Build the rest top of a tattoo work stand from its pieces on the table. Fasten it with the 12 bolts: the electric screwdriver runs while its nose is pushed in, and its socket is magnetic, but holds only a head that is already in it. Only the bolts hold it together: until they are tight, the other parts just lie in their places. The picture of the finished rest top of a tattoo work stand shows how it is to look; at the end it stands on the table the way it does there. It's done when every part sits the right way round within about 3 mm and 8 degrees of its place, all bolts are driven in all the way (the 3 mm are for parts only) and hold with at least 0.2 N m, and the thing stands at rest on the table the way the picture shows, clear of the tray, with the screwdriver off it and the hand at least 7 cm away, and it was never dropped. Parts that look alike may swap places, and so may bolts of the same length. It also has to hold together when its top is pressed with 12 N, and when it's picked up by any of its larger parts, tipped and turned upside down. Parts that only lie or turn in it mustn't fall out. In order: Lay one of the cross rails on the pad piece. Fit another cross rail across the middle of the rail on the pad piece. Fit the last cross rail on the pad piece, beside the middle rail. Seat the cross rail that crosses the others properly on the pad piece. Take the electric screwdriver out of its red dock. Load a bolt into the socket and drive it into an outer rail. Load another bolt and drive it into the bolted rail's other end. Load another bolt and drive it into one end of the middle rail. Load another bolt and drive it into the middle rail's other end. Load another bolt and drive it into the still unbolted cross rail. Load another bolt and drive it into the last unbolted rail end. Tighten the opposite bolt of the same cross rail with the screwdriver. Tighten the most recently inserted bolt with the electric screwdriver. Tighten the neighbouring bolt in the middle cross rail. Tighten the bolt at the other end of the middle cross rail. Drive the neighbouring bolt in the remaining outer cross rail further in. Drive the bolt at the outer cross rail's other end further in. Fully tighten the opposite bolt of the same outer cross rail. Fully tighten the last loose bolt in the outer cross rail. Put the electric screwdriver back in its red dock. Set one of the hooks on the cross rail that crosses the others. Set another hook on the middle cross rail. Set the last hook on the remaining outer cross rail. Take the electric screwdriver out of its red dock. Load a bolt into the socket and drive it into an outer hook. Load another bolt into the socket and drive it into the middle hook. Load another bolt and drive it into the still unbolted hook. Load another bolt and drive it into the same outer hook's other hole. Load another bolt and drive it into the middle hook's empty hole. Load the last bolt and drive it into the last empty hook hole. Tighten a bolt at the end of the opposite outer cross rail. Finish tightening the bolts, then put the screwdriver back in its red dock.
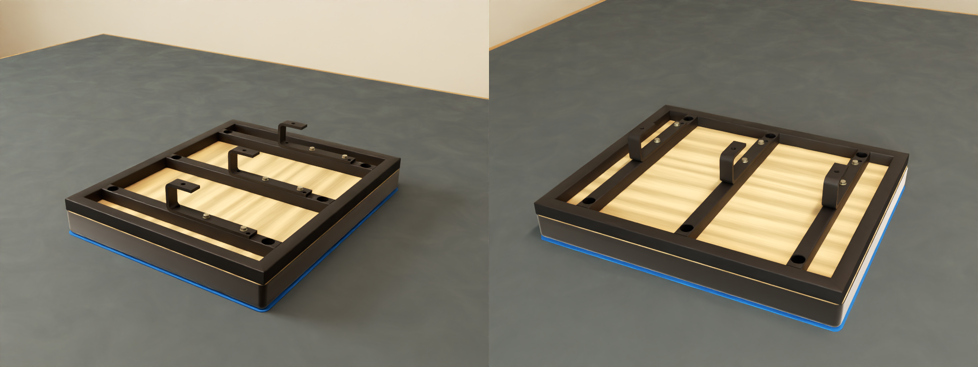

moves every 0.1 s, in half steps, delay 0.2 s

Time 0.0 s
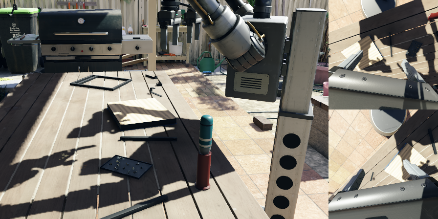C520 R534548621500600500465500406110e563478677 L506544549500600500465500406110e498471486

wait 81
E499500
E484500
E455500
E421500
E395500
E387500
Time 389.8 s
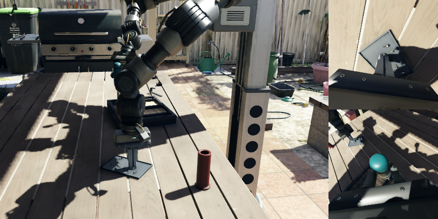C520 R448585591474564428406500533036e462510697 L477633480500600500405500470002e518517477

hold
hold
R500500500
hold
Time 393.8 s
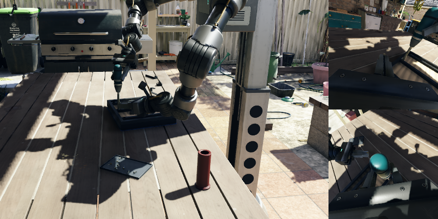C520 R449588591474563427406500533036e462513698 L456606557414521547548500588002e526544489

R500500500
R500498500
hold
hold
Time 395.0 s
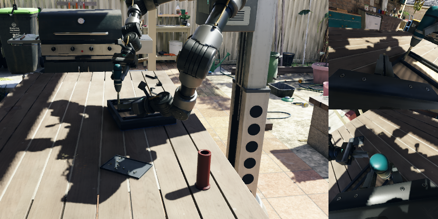C520 R449587591474564427406500533036e462512698 L456606557414521547548500588002e526544489

hold
R500498502
hold
hold
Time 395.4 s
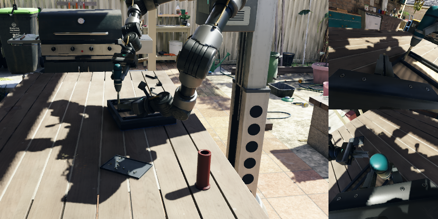C520 R449587591474564427406500533036e462512698 L456606557414521547548500588002e526544489

hold
hold
hold
hold
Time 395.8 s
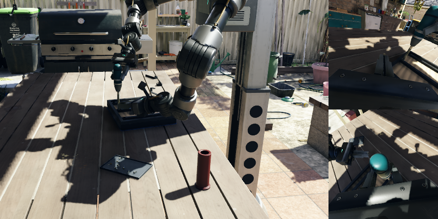C520 R449587591474564427406500533036e462512698 L456606557414521547548500588002e526544489

hold
hold
hold
R500500502
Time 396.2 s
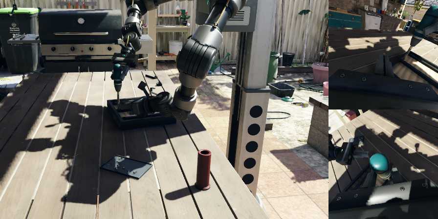C520 R449587591474564427406500533036e462512698 L456606557414521547548500588002e526544489

R500502502
hold
hold
hold
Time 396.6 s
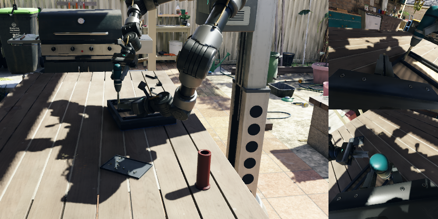C520 R448587591474564427406500533036e462512698 L456606557414521547548500588002e526544489

hold
hold
hold
hold
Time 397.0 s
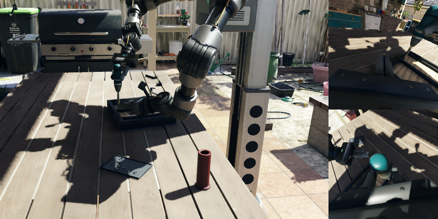C520 R449587591474564427406500533036e462512698 L456606557414521547548500588002e526544489

R500502500
hold
hold
hold
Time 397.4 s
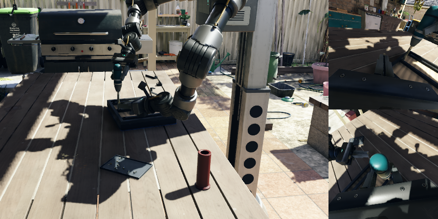C520 R449587591474564427406500533036e462512698 L456606557414521547548500588002e526544489

R500500502
R500494500
R500480502
R500462500
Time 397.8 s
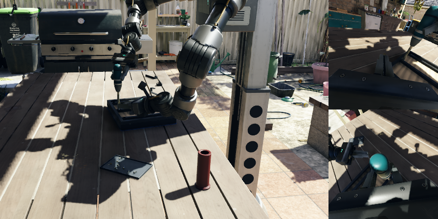C520 R449587591474564427406500533036e462512698 L456606557414521547548500588002e526544489

R500438500e488448501
R502424496
R505418482
R510422463
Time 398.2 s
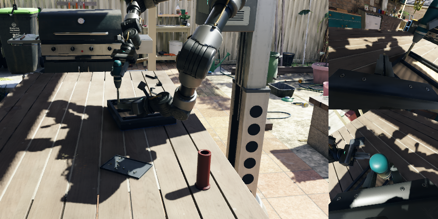C520 R448581591474564428406500533036e461507698 L456606557414521547548500588002e526544489

R518432439
R522444418e489460421
R528458404
R527466400
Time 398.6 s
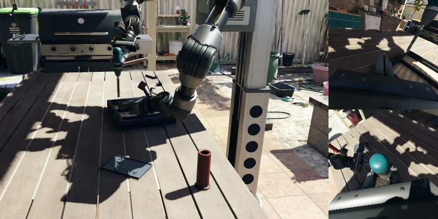C520 R451565583474564428406500533036e458495689 L456606558414521547548500588002e526544489

R530478404e503488402
R526484412
R521494428
R514502447
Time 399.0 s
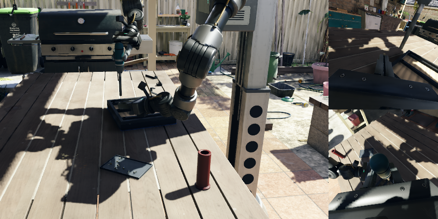C520 R455560565474564428406500533036e458492674 L456606557414521547548500588002e526544489

R510508473
R505508490
hold
R500502502
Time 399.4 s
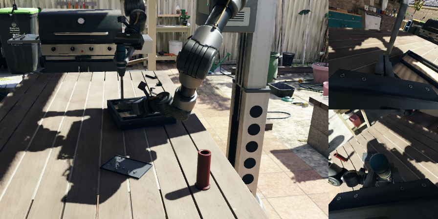C520 R458560554474564428406499533036e460494662 L456606557414521547548500588002e526544488

hold
hold
hold
hold
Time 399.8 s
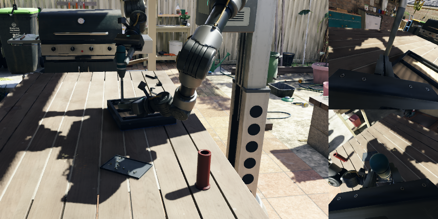C520 R458561554474564428406499533036e460494662 L456606557414521547548500588002e526544488

hold
hold
hold
hold
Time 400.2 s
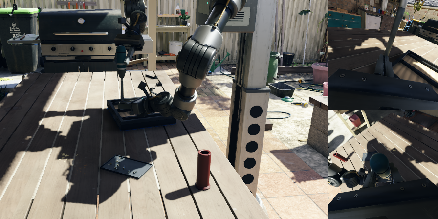C520 R458561554474564428406499533036e460494662 L456606557414521547548500588002e526544488

hold
hold
hold
hold
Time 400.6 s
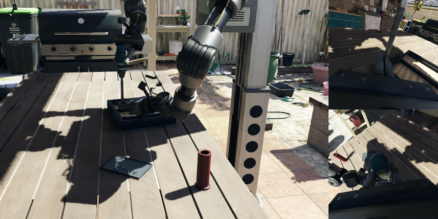C520 R458561554474564428406499533036e460494662 L456606557414521547548500588002e526544488

hold
hold
hold
hold
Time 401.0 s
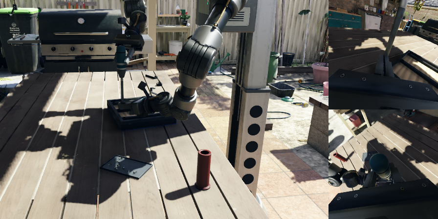C520 R458561554474564428406499533036e460494662 L456606557414521547548500588002e526544488

hold
hold
hold
hold
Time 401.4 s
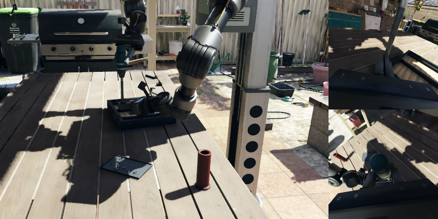C520 R458561554474564428406499533036e460494662 L456606557414521547548500588002e526544488

hold
hold
hold
hold
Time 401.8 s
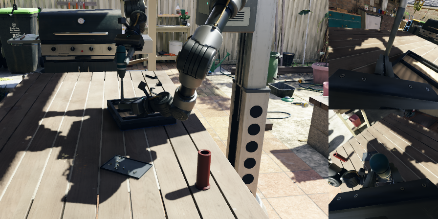C520 R458561554474564428406499533036e460494662 L456606557414521547548500588002e526544488

hold
hold
hold
hold
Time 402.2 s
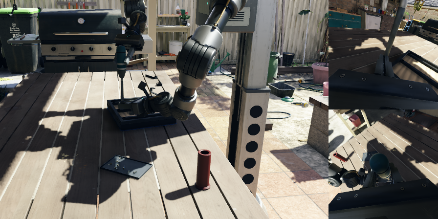C520 R458561554474564428406499533036e460494662 L456606557414521547548500588002e526544488

hold
hold
hold
hold
